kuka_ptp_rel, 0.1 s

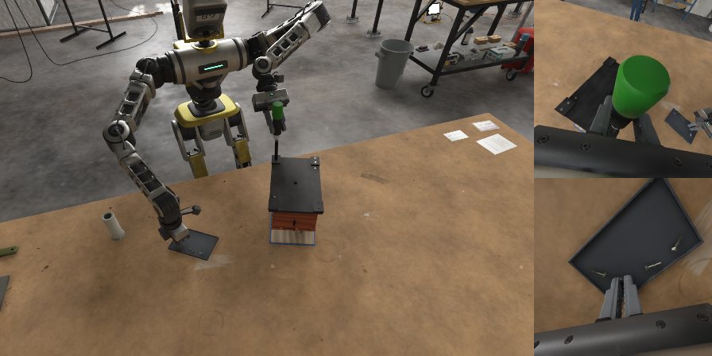R joints 70 41 -88 56 -96 73 -89, 545 -344 15, 0 0 -100, 97 26 0, 6. L joints 131 28 -119 118 -118 58 93, 508 58 338, 78 -14 -61, -17 -98 0, 29. Torso joints 397. Base. Camera 1238 -380 960, -62 34 -71, 48 88 0

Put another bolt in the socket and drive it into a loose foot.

R: PTP_REL {A1 0.00, A2 -0.05, A3 0.00, A4 -0.08, A5 0.01, A6 0.01, A7 -0.03}
R: GRIP(5.4)
L: PTP_REL {A1 -0.20, A2 0.00, A3 -0.08, A4 -0.03, A5 -0.26, A6 -0.05, A7 0.10}
L: GRIP(0.2)
